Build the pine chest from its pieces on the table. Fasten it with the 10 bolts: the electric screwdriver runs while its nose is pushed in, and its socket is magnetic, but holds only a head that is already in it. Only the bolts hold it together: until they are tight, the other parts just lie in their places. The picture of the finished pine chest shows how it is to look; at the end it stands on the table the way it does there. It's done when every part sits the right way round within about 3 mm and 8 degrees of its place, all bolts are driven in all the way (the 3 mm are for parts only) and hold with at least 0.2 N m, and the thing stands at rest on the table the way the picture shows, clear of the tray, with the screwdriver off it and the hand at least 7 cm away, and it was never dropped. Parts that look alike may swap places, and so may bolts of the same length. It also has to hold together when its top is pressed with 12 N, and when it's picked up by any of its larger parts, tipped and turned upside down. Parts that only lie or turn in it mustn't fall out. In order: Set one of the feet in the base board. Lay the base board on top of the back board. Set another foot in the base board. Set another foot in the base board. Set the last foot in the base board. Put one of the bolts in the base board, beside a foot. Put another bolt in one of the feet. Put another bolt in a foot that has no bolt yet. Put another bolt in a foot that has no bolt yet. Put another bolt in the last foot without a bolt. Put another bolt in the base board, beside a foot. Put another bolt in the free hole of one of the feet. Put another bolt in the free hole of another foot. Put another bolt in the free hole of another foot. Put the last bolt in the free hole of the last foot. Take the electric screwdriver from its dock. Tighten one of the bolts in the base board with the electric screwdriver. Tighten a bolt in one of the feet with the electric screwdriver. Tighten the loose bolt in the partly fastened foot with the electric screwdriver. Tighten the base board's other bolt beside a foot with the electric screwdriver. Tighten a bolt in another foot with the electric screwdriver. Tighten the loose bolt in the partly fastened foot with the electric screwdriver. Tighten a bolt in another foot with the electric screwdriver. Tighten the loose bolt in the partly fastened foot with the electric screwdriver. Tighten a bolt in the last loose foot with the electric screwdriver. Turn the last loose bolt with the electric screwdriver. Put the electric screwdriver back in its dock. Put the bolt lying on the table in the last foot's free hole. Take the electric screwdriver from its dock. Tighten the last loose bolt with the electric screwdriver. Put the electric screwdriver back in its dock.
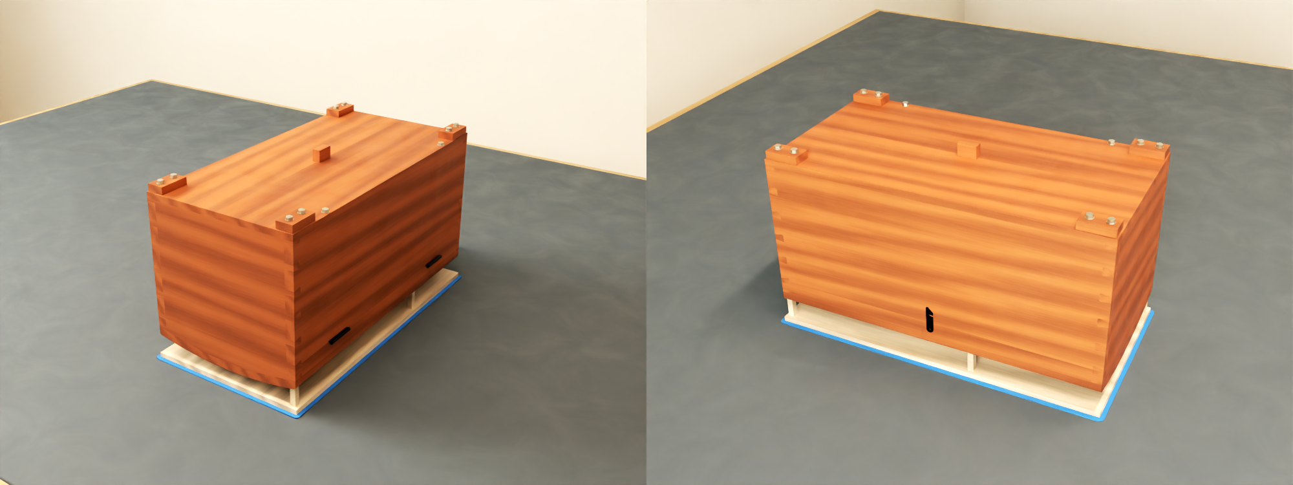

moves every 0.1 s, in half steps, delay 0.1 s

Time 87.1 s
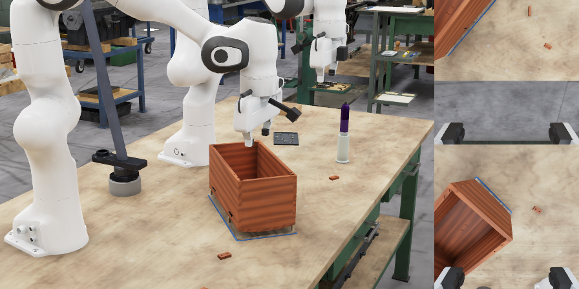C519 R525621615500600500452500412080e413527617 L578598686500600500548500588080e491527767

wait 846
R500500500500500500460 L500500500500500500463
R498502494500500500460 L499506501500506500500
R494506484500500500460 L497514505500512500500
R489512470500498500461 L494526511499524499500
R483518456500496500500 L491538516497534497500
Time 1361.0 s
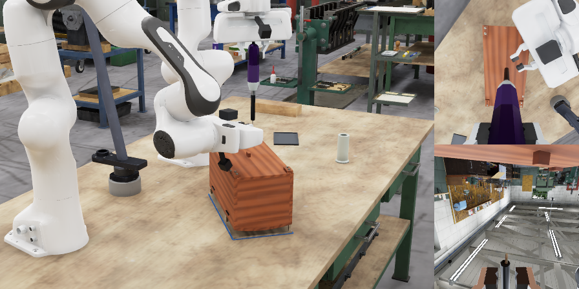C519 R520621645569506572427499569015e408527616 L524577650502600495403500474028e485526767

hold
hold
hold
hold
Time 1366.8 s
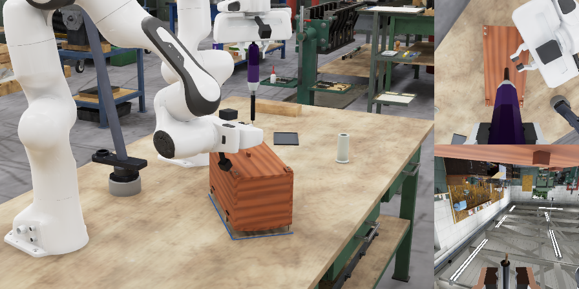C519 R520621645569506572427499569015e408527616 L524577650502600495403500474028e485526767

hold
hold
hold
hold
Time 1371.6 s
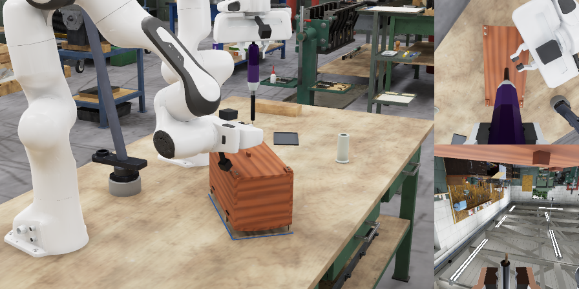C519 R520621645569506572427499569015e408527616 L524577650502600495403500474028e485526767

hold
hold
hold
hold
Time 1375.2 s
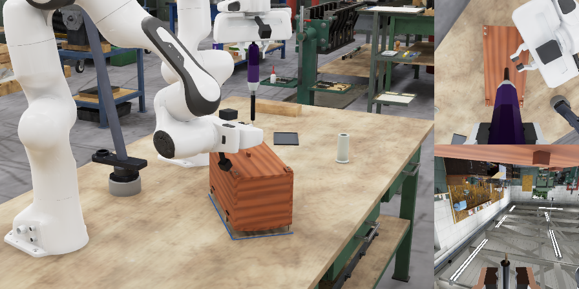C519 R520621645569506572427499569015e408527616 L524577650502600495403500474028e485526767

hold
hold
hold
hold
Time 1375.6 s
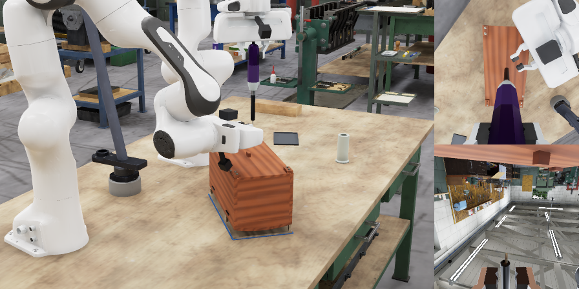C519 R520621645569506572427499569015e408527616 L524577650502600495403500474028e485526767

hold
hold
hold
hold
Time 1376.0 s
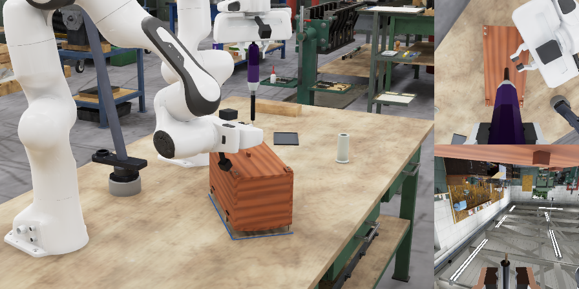C519 R520621645569506572427499569015e408527616 L524577650502600495403500474028e485526767

hold
hold
hold
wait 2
R503500503
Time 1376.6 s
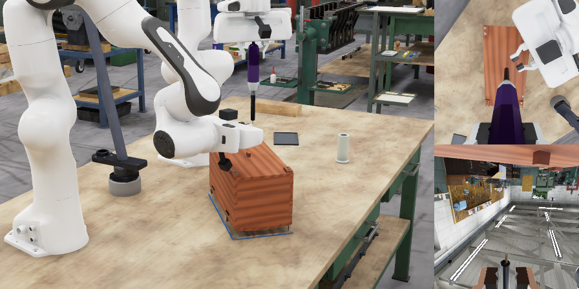C519 R520621645569506572427499569015e408527616 L524577650502600495403500474028e485526767

R505500506
R509500510
R512500513
R512502513
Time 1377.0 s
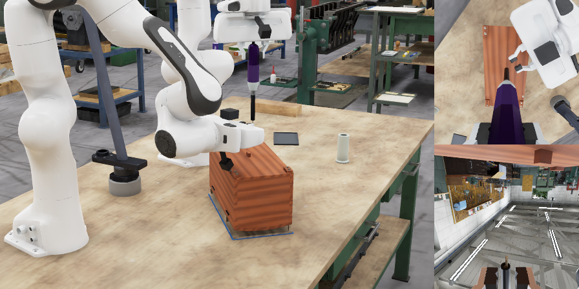C519 R521621647569506573427499569015e410527616 L524577650502600495403500474028e485526767

R512502511
R511500509
R508500509
R507500507
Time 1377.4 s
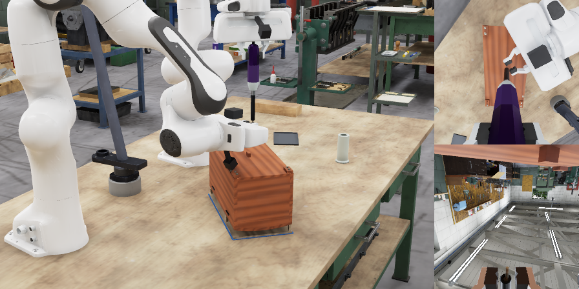C519 R524621649569506573427499569015e412527617 L524577650502600495403500474028e485526767

R505500506
hold
R501500501
hold
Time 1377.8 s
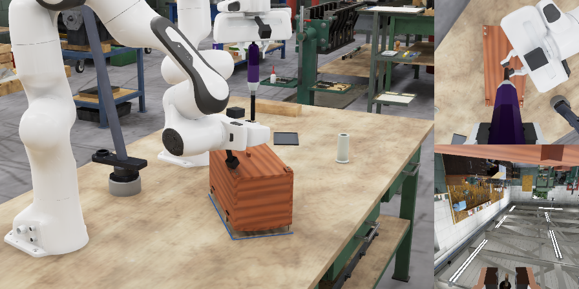C519 R525621650569507573427499569015e413527617 L524577650502600495403500474028e485526767

hold
hold
R500500500500500500484
hold
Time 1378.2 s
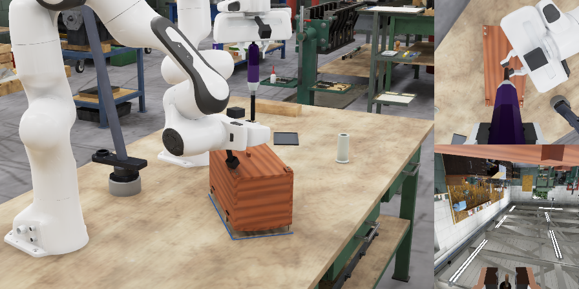C519 R525621650569506572427499569015e413527617 L524577650502600495403500474028e485526767

hold
hold
hold
hold
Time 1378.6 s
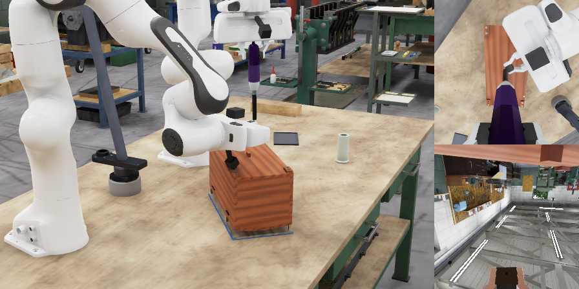C519 R525621650569506572428499569000e413527617 L524577650502600495403501474028e485526766

hold
hold
hold
hold
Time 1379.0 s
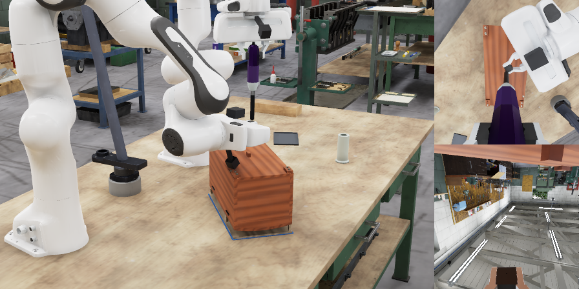C519 R525621650569507573427499569000e413527617 L524577650502600495403501474028e485526767

hold
hold
hold
hold
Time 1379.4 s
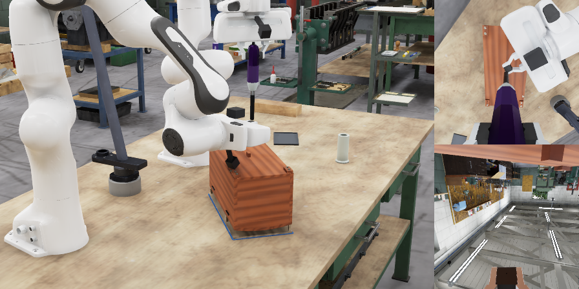C519 R525621650569507572427499569000e413527617 L524577650502600495403500474028e485526767

hold
hold
hold
hold
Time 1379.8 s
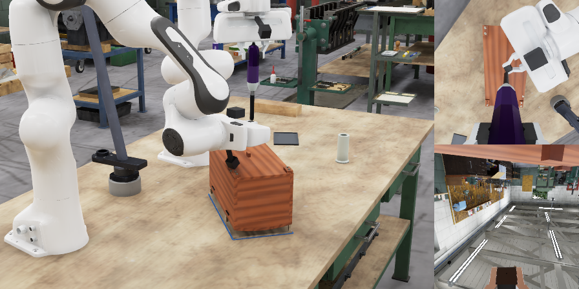C519 R525621650569506573427499569000e413527617 L524577649502600495403500474028e485526767

hold
hold
hold
hold
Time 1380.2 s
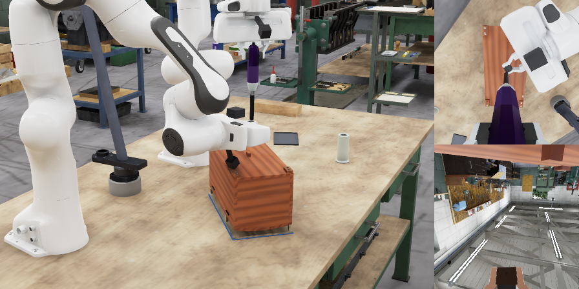C519 R525621650569507573427499569000e413527617 L524577650502600495403500474028e485526767

hold
hold
hold
hold
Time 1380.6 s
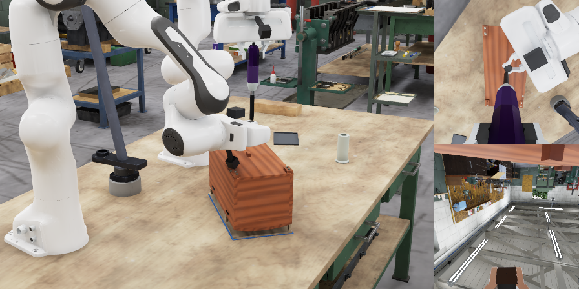C519 R525621650569507573427499569000e413527617 L524577650502600495403500474028e485526767

hold
hold
hold
hold
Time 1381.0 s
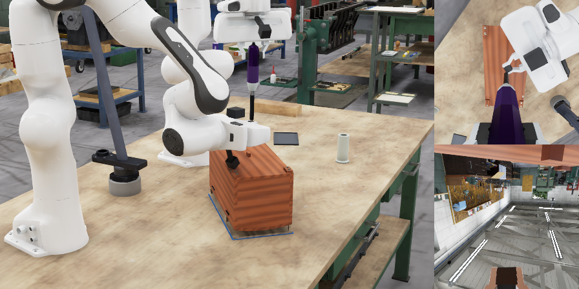C519 R525621650569507573427499569000e413527617 L524577650502600495403500474028e485526767

hold
hold
hold
hold
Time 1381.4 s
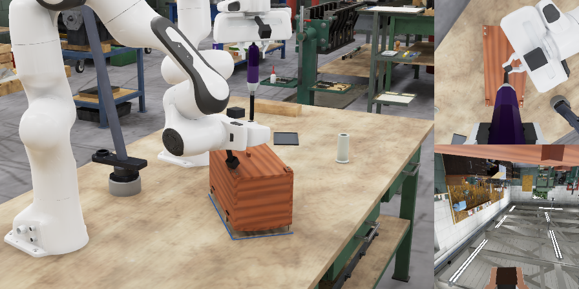C519 R525621650569507573427499569000e413527617 L524577650502600495403500474028e485526767

hold
hold
hold
hold
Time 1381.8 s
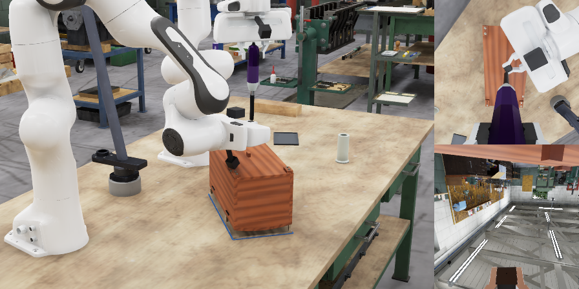C519 R525621650569507573427499569000e413527617 L524577650502600495403500474028e485526767

hold
hold
hold
hold
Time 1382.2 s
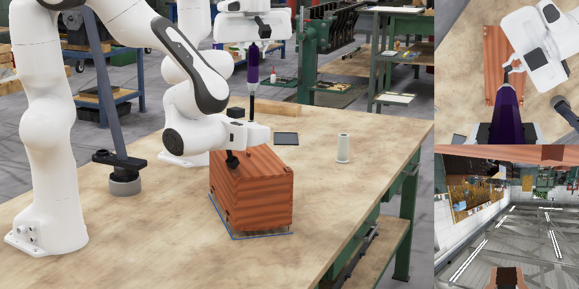C519 R525621650569507573427499569000e413527617 L524577650502600495403500474028e485526767

hold
hold
hold
hold
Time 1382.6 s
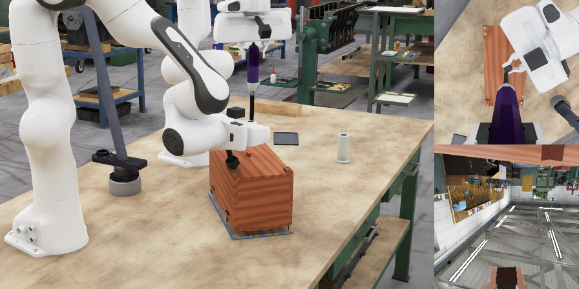C519 R525621650569507573427499569000e413527617 L524577650502600495403500474028e485526767

hold
hold
hold
hold
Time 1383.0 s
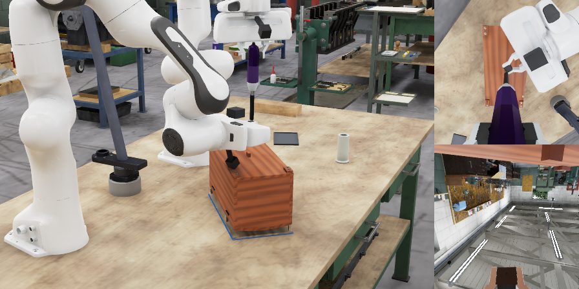C519 R525621650569507573427499569000e413527617 L524577650502600495403500474028e485526767

hold
hold
hold
hold
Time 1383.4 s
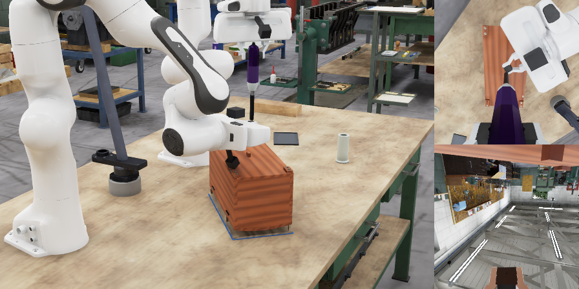C519 R525621650569507573427499569000e413527617 L524577650502600495403500474028e485526767

hold
hold
hold
hold
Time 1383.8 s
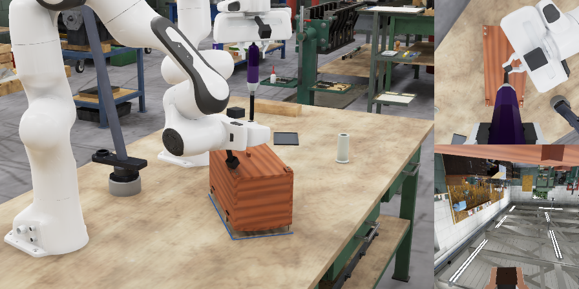C519 R525621650569507573427499569000e413527617 L524577650502600495403500474028e485526767

hold
hold
hold
hold
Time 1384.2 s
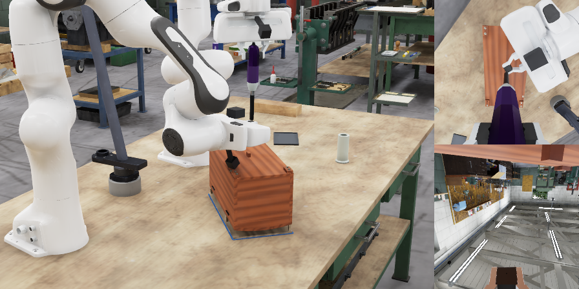C519 R525621650569507573427499569000e413527617 L524577650502600495403500474028e485526767

hold
hold
hold
hold
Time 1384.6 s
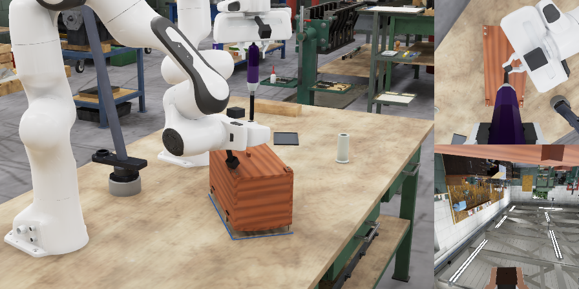C519 R525621650569507573427499569000e413527617 L524577650502600495403500474028e485526767

hold
hold
hold
hold
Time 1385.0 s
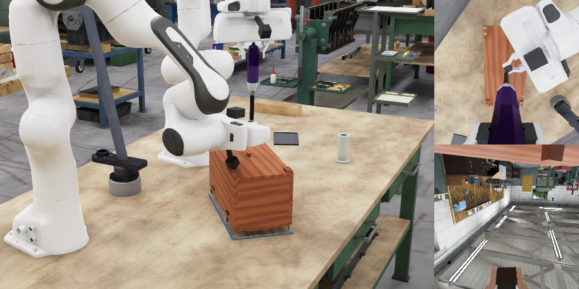C519 R525621650569507573427499569000e413527617 L524577650502600495403500474028e485526767

hold
hold
hold
hold
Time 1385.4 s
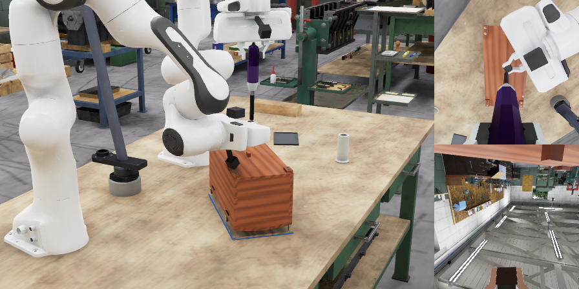C519 R525621650569507573427499569000e413527617 L524577650502600495403500474028e485526767

hold
hold
hold
hold
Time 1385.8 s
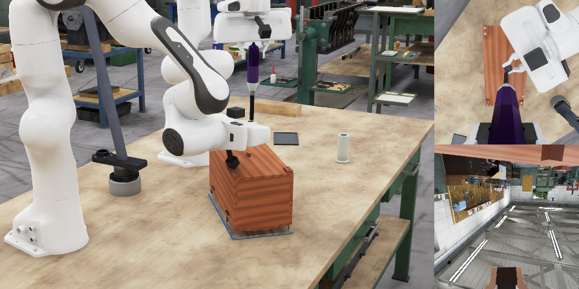C519 R525621650569507573427499569000e413527617 L524577650502600495403500474028e485526767

hold
hold
hold
hold
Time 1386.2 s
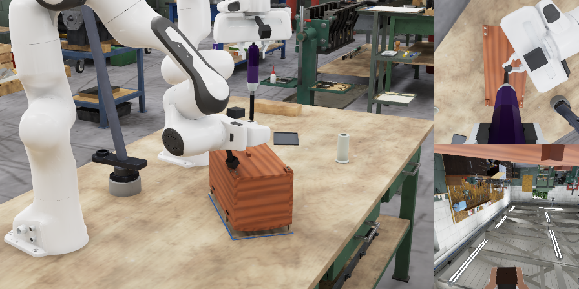C519 R525621650569507573427499569000e413527617 L524577650502600495403500474028e485526767

hold
hold
hold
hold
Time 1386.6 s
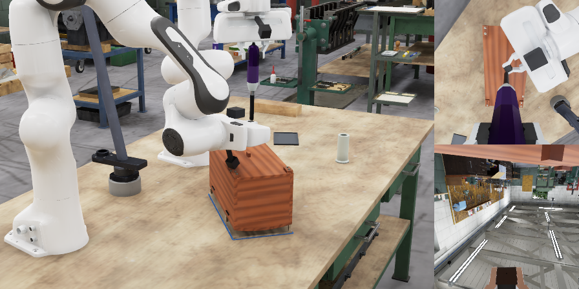C519 R525621650569507573427499569000e413527617 L524577650502600495403500474028e485526767

hold
hold
hold
hold
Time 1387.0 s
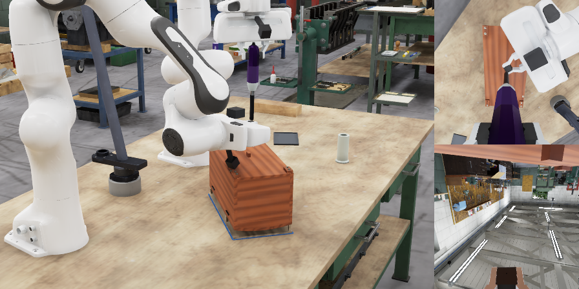C519 R525621650569507573427499569000e413527617 L524577650502600495403500474028e485526767

hold
hold
hold
hold
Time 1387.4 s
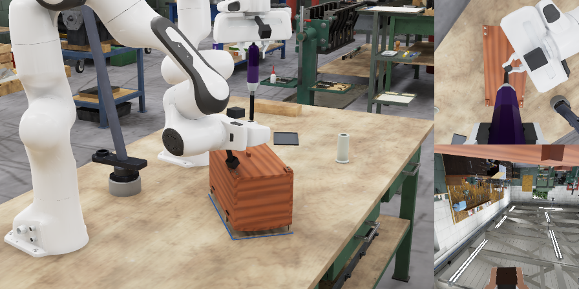C519 R525621650569507573427499569000e413527617 L524577650502600495403500474028e485526767

hold
hold
hold
hold
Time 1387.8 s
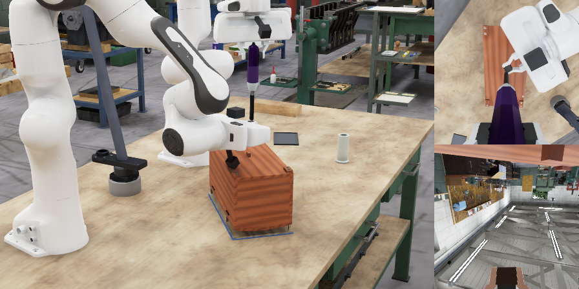C519 R525621650569507573427499569000e413527617 L524577650502600495403500474028e485526767

hold
hold
hold
hold
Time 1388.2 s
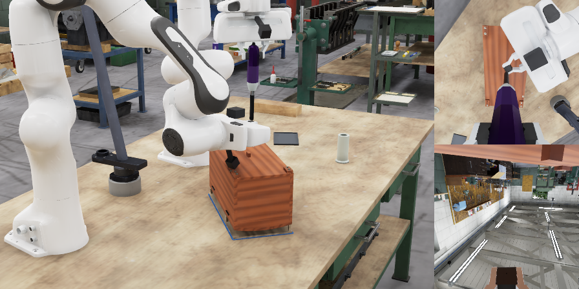C519 R525621650569507573427499569000e413527617 L524577650502600495403500474028e485526767

hold
hold
hold
hold
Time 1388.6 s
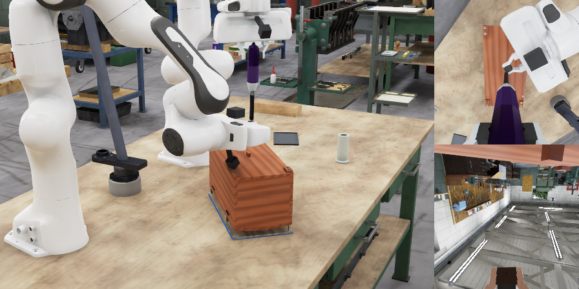C519 R525621650569507573427499569000e413527617 L524577650502600495403500474028e485526767

hold
hold
hold
hold
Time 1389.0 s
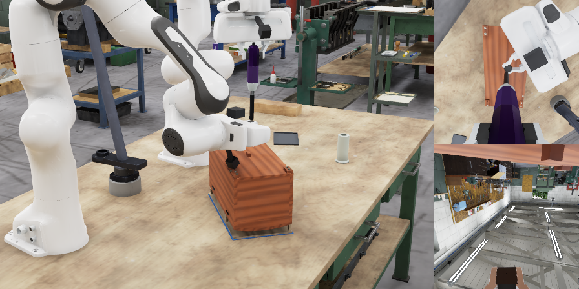C519 R525621650569507572427499569000e413527617 L524577650502600495403500474028e485526767

hold
hold
hold
hold
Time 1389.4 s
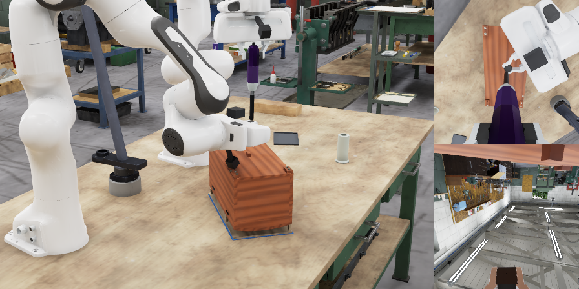C519 R525621650569507573427499569000e413527617 L524577650502600495403500474028e485526767

hold
hold
hold
hold
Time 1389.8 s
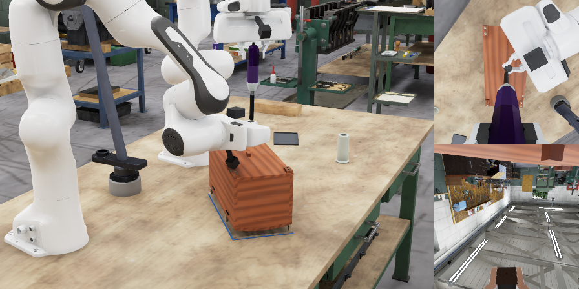C519 R525621650569507573427499569000e413527617 L524577650502600495403500474028e485526767

hold
hold
hold
hold
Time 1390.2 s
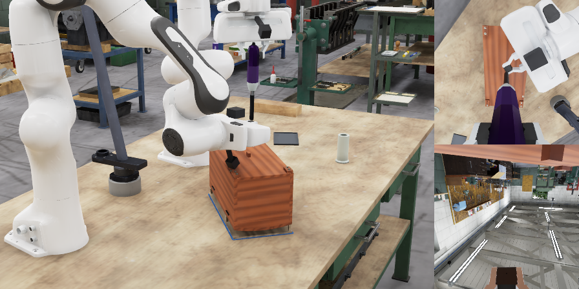C519 R525621650569507573427499569000e413527617 L524577650502600495403500474028e485526767

hold
hold
hold
hold
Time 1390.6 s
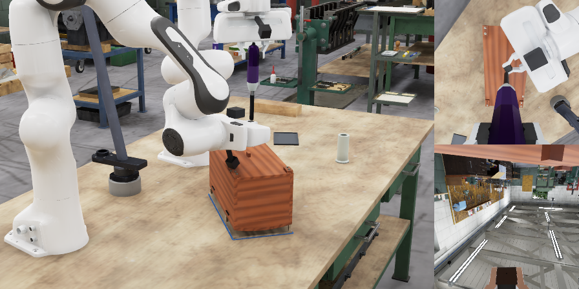C519 R525621650569507573427499569000e413527617 L524577650502600495403500474028e485526767

hold
hold
hold
hold
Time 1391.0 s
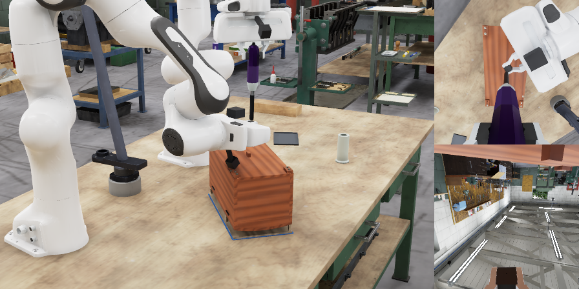C519 R525621650569507573427499569000e413527617 L524577650502600495403500474028e485526767

hold
hold
hold
hold
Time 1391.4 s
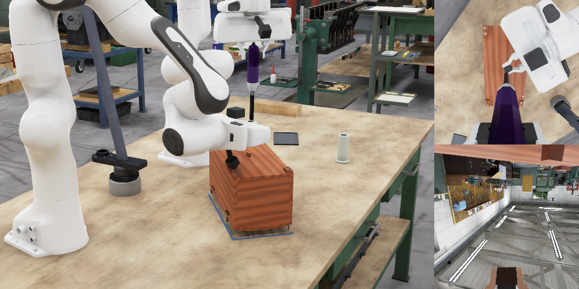C519 R525621650569507573427499569000e413527617 L524577650502600495403500474028e485526767

hold
hold
hold
hold
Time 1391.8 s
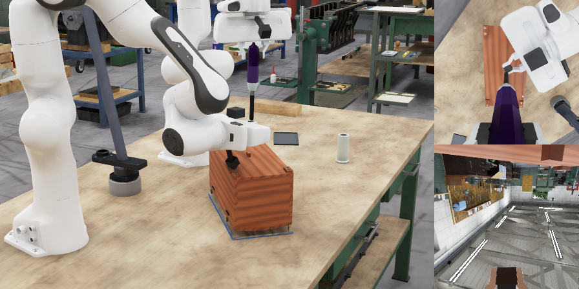C519 R525621650569507573427499569000e413527617 L524577650502600495403500474028e485526767

hold
hold
hold
hold
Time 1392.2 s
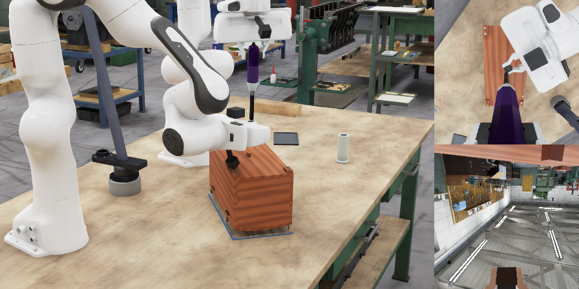C519 R525621650569507573427499569000e413527617 L524577650502600495403500474028e485526767

hold
hold
hold
hold
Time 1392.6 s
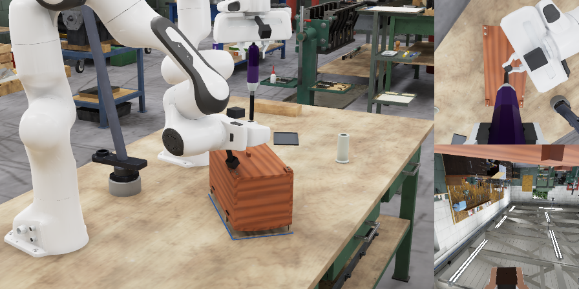C519 R525621650569507573427499569000e413527617 L524577650502600495403500474028e485526767

hold
hold
hold
hold
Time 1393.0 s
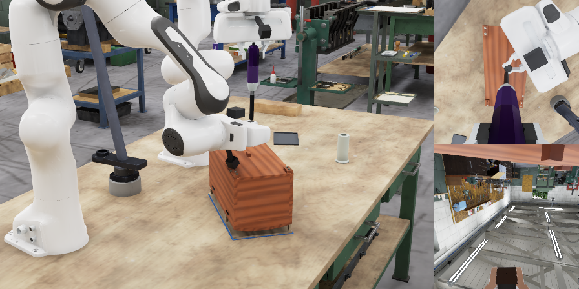C519 R525621650569507573427499569000e413527617 L524577650502600495403500474028e485526767

hold
hold
hold
hold
